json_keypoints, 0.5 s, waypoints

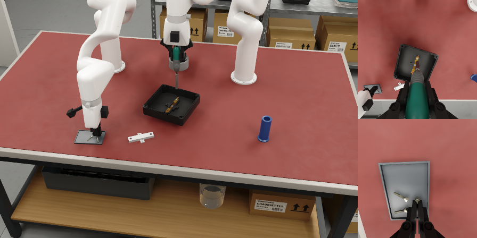R 569 -252 788, 0 0 -100, -100 -4 0, 3. L 341 42 1036, 1 0 -100, 0 100 0, 30. Camera 1718 254 1869, -76 -11 -64, -15 99 0
{"right": {"points": [568.7, -252.1, 907.9, 580.0, -251.7, 787.8, 557.2, -252.7, 787.9]}, "left": {"points": [340.1, 42.3, 1156.4, 341.3, 66.9, 1036.3, 341.3, 17.0, 1036.5]}}

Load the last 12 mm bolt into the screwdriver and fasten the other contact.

{"right": {"points": [562.4, -257.4, 939.2, 569.6, -245.0, 819.6, 550.3, -250.1, 819.6]}, "left": {"points": [340.0, 42.3, 1157.2, 341.3, 52.0, 1037.2, 341.3, 31.8, 1037.3]}}
